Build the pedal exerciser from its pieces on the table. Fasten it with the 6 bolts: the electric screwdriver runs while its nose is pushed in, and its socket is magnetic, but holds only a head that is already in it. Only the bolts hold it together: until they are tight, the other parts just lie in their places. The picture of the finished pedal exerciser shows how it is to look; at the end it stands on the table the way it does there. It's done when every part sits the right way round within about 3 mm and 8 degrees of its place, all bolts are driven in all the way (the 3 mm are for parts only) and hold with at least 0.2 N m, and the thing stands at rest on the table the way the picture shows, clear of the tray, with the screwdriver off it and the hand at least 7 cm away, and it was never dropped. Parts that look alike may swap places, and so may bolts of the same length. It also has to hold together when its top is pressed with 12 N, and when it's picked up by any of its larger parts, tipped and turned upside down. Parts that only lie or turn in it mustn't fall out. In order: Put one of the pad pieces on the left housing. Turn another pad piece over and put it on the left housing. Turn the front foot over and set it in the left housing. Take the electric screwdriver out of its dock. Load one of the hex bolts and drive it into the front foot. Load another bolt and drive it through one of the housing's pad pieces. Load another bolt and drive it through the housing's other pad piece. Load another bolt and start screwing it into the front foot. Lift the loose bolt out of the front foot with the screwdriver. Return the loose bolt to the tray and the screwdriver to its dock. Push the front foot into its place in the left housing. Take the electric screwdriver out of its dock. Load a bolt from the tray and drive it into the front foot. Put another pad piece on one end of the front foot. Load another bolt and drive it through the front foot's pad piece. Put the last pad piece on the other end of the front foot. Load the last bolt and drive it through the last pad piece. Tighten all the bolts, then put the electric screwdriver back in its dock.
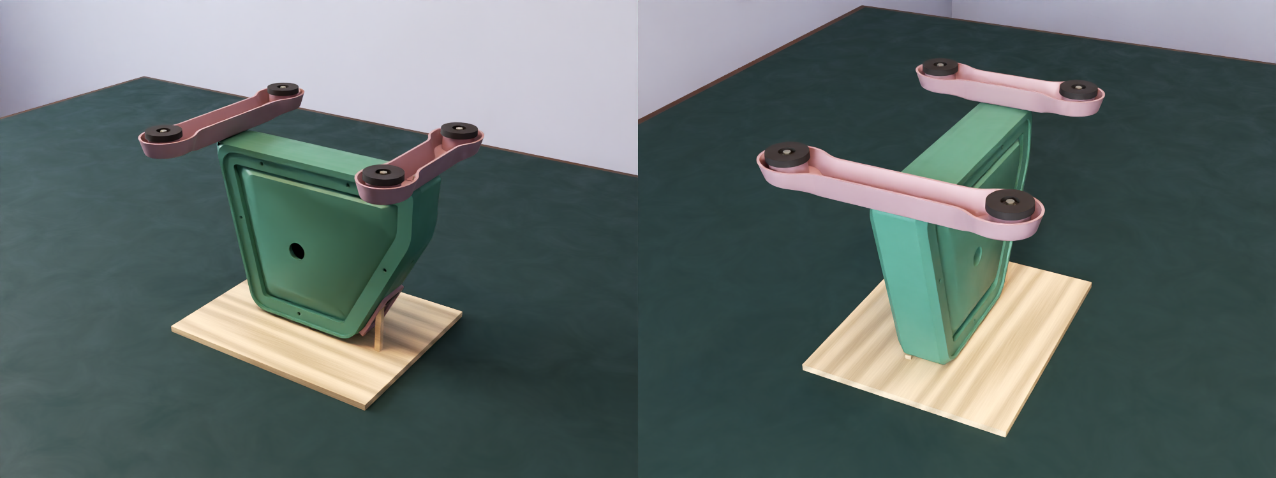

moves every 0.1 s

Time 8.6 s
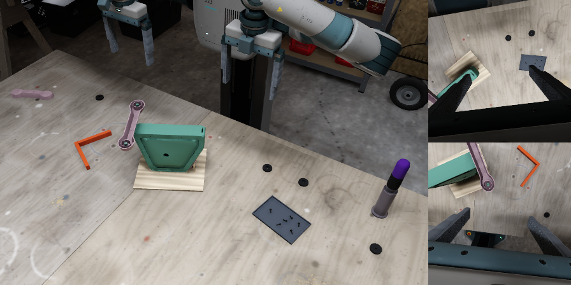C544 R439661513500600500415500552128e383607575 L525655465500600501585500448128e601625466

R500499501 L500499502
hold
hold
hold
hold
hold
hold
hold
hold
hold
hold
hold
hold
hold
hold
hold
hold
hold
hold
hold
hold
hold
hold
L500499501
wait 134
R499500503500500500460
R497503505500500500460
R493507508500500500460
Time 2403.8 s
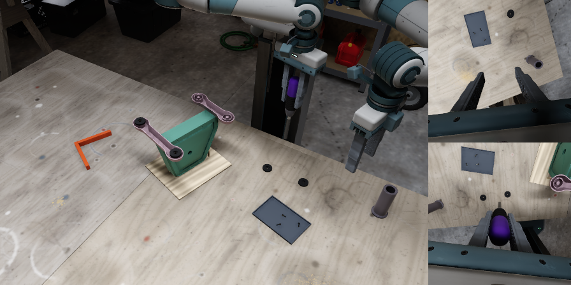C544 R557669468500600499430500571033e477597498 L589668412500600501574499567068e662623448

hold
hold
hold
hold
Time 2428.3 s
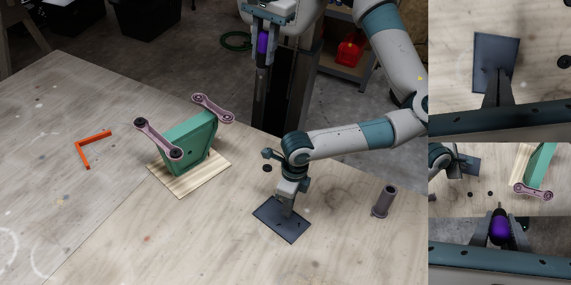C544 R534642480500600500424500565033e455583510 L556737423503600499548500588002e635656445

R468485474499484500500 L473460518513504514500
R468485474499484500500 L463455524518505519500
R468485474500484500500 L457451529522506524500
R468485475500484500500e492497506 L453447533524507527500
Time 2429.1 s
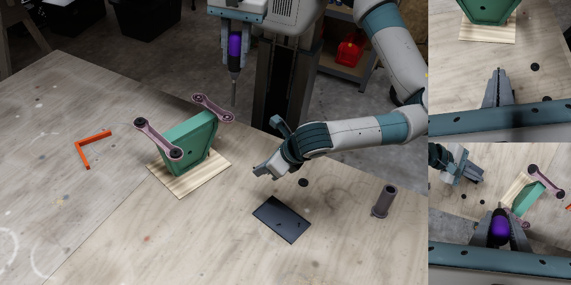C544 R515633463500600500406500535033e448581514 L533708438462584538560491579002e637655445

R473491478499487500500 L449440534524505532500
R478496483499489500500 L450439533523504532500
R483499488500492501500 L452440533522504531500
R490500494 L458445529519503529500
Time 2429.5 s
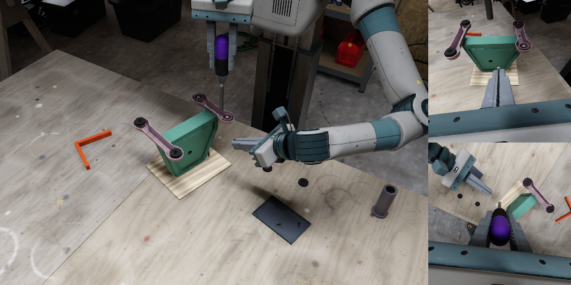C544 R506631455500600500402501520033e447582515 L515687449439551561568494573002e632663447

R495501497 L465452525516502525500
R498501499499499500500 L475464519513501519500
L483474514509500513500
L490485509505500508500
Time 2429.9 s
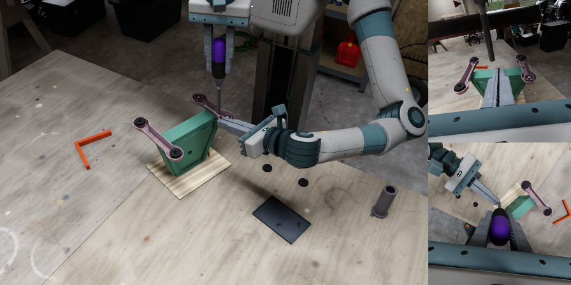C544 R505632454500600500402500518033e447582514 L507675455432528567570499571002e626670451

R500498502
L498497503501500502500
hold
hold
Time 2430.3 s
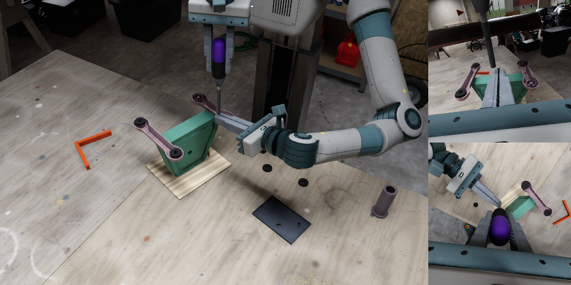C544 R505632454500600499402500518033e447582514 L505673457430522568570500571002e626672451

hold
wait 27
R499499504
R499499507
R500500510
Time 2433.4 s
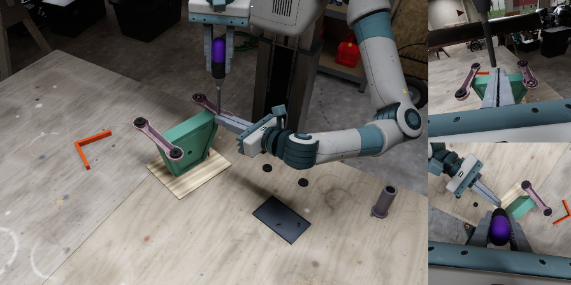C544 R505632454500600499402500518033e447583515 L505673456430522568570500571002e626672451

R500500512
R500501510
R500502508
R500503504
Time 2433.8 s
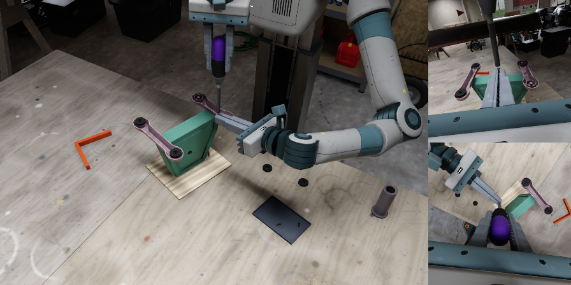C544 R505633457500600499402500518033e445583515 L505673457430522568570500571002e626672451

R500504503
R500504502
hold
hold
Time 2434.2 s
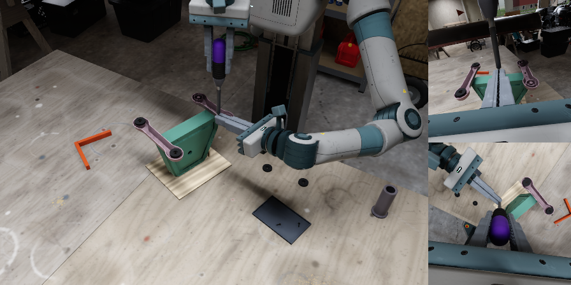C544 R505635457500600499402500518033e445584515 L505673456430522568570500571002e626672451

hold
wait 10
R499499501
R498499500
hold
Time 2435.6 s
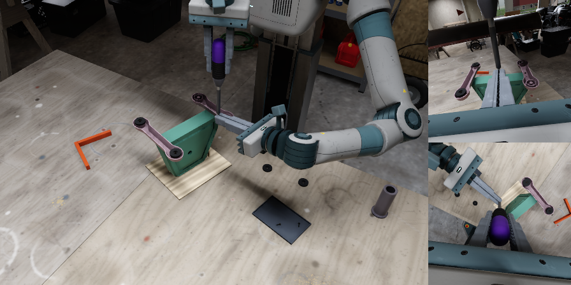C544 R505635457500600499402500518033e445584515 L505673456430522568570500571002e626672451

R499499501500500500500
L500498502
R501498502
R502498503
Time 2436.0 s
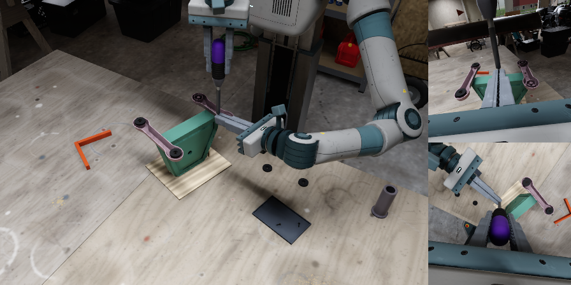C544 R505635457500600500402500518033e445584515 L505673457430522568570500571002e626672451

hold
R500498504
R498499503
R497499502
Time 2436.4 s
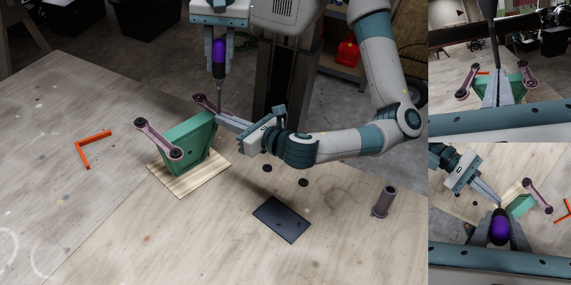C544 R505635457500600499402500518033e445584515 L505673457430522568570500571002e626672451

R497499501501501500500
R498499501501508500500
R500499501500515501500
R501499501500521501500
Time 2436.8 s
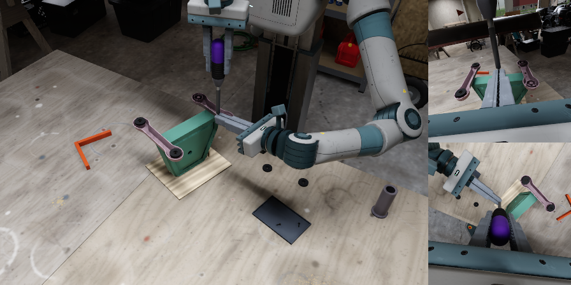C544 R504635457501600500403501524033e445584515 L505673457430522568570500571002e626672451

R500499501500524501500e502494501
R500499501500526500500
R499499501499526500500
R499499502499526500500
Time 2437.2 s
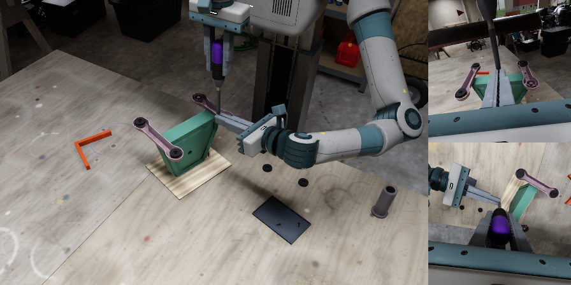C544 R505635456500600500415500552033e445582516 L505673456430522568570500571002e626672451

R499498502499525501500
R499498502500526501500
R499498502500526501500
R499498502500526501500
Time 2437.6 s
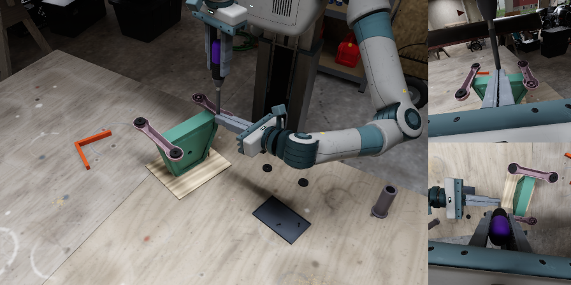C544 R505635457500600500432500574033e445581516 L505673457430522568570500571001e626672451

R499498502499525501500
R499498502499525501500
R499498502499525501500
R499498501500526501500
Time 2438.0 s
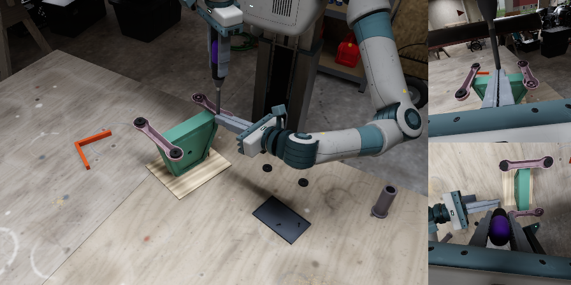C544 R505635457500600500455500589033e445579517 L505673457430522568570500572001e626672451

R499498501500526501500
R499498501500526501500e503493501
R499498502499525501500
R499498502499525501500
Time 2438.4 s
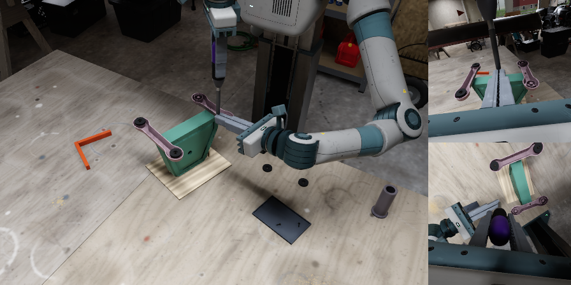C544 R505635457500600500481500598033e445577517 L505673456430522568570500572002e626672451

R499498502499524501500
R499498502499518501500
hold
hold
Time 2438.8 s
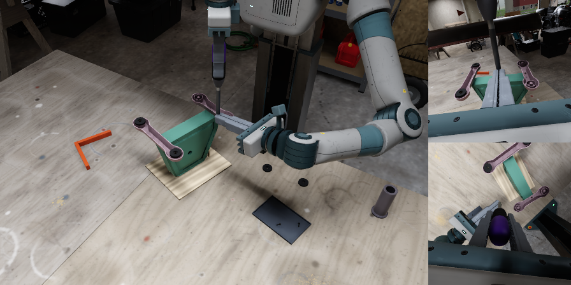C544 R505635457500600500500500600033e445576518 L505673457430522568570500572001e626672451

hold
hold
hold
hold
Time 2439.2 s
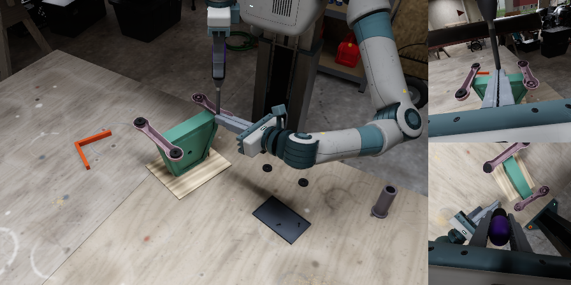C544 R505635457500600500500500600033e445576518 L505673457430522568570500572001e626672451

hold
hold
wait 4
L500499502500500500515
L500499502500500500510
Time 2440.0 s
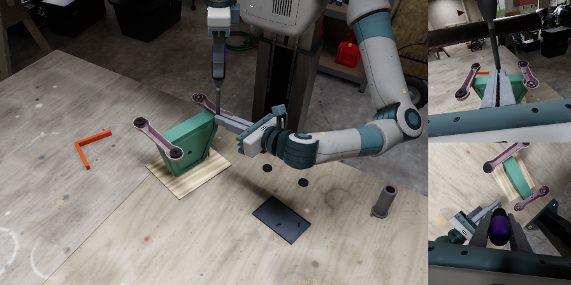C544 R504635457500600500500500600033e445576518 L505673457430522568570500572015e626672451

hold
R500498502500500500500
hold
hold
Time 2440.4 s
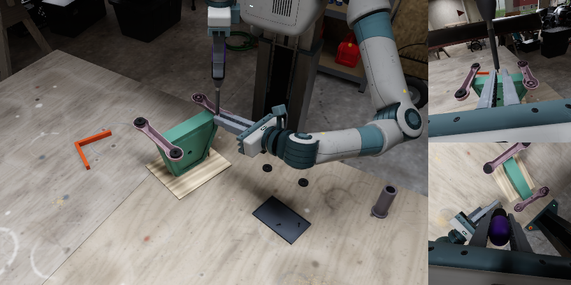C544 R504635457499600500500500600033e446575518 L505673457430522568570500572012e626672452

hold
hold
hold
hold
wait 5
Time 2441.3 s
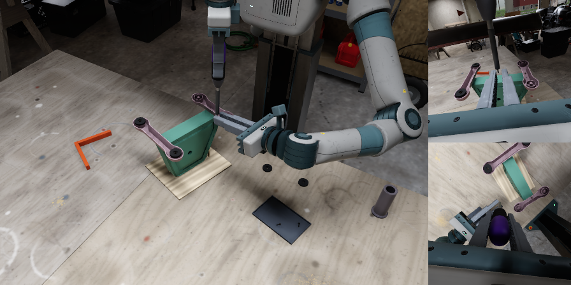C544 R504635457499600500500500600033e446576518 L505673457430522568570500572012e626672451

hold
hold
hold
hold
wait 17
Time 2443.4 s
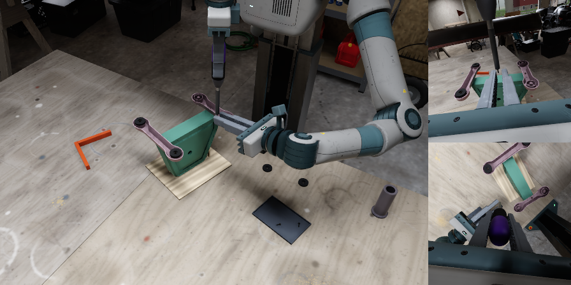C544 R504635457499600500500500600033e446576518 L505673457430522568570500572012e626672451

hold
hold
hold
hold
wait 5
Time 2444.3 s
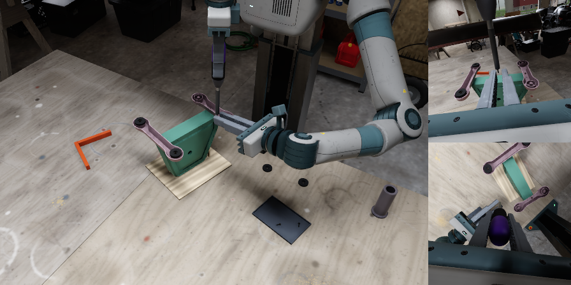C544 R504635457499600500500500600033e446576518 L505673457430522568570500572012e626672451

hold
hold
hold
hold
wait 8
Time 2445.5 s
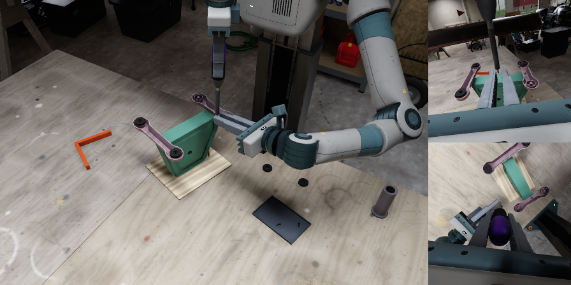C544 R504635457499600500500500600033e446576518 L505673457430522568570500572012e626672451

hold
L500499501
R500496502 L501499500
R500495503 L502499499
R499494505 L505500497
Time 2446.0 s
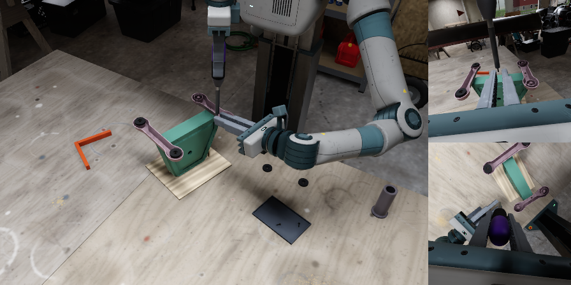C544 R504635457499600500500500600033e446575518 L505673456430522568570500572012e626672451

R499495509 L508501497499501499540
R497499516 L511504498497501498540
R496503525 L513506502495501496540
R495509534 L513510510492501493520
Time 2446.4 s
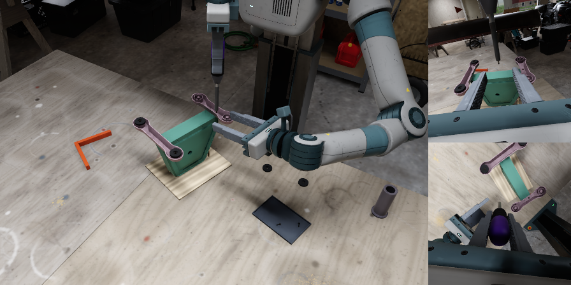C544 R504635461499600499501501600033e443575520 L509674455431526568570501571067e628671451

R495515542 L512513519490501490500
R494520548e473507520 L513517527487502487500
R493523551 L514519533485503485500
R492524550 L514520536483503484500
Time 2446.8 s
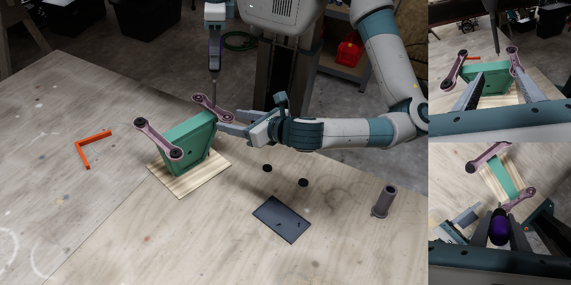C544 R502641473499600499500501600033e435576526 L512679462436541565572500570068e633666450

R493523546 L513519536483503485500
R494521539 L511517533485503486500
R496517532 L510514528488503488500
R498513523 L507511522491502491500
